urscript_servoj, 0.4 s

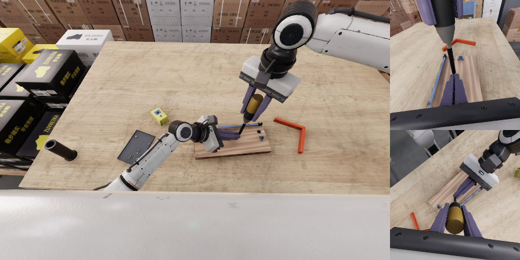R joints 86 42 -87 106 87 -91 -72, 446 -174 196, 1 0 -100, 69 72 1, 34. L joints 16 3 -41 85 51 -50 134, 444 -161 47, 23 -82 -53, -96 -28 0, 2. Torso joints 400. Base. Camera 138 1 594, 52 1 -86, 1 -100 0
servoj([1.5091, 0.7354, -1.5256, 1.8474, 1.5212, -1.5821, -1.2641]) # right
rq_move(188) # right
servoj([0.2866, 0.0442, -0.7113, 1.4898, 0.8824, -0.8675, 2.3441]) # left
rq_move(251) # left
set_torso([0.400])
set_base([0.000, 0.000, 0.0000])

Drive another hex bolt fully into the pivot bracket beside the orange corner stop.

servoj([1.5134, 0.7320, -1.5371, 1.8465, 1.5214, -1.5740, -1.1148]) # right
rq_move(207) # right
servoj([0.2846, 0.0446, -0.7114, 1.4864, 0.8867, -0.8609, 2.3379]) # left
rq_move(249) # left
set_torso([0.402])
set_base([0.000, 0.000, 0.0001])
